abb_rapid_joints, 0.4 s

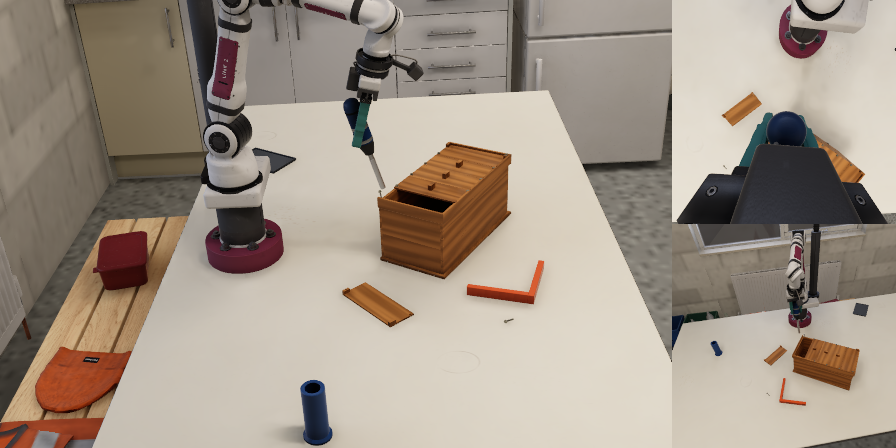R joints 15 7 98 -35 110 131, 272 -75 305, -25 7 -97, 3 100 6, 33. Camera 363 -1603 975, -8 87 -49, 100 5 -8
MoveAbsJ [15.3,7.2,97.8,-35.5,109.6,130.7], vmax, fine, tool0;
g_MoveTo 33.2;

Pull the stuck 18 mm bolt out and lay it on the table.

MoveAbsJ [33.6,6.6,99.0,-29.5,97.0,94.0], vmax, fine, tool0;
g_MoveTo 0.3;
